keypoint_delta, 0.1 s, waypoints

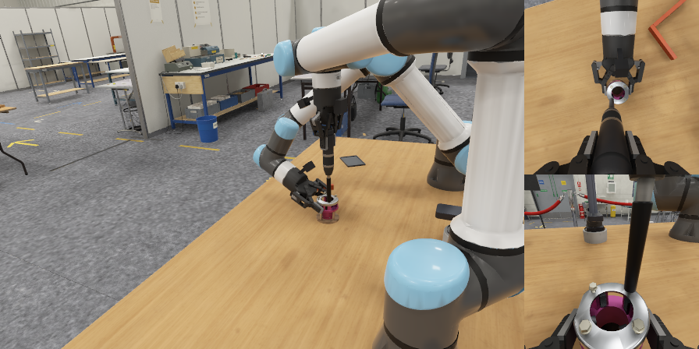R 156 536 1011, 67 41 -62, -68 0 -74, 68. L 162 315 978, 1 100 0, 70 -1 72, 31. Camera 586, -3 38 92, 100 8 0

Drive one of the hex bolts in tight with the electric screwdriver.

R500500500493500492506500507 L499502499480501479524501524
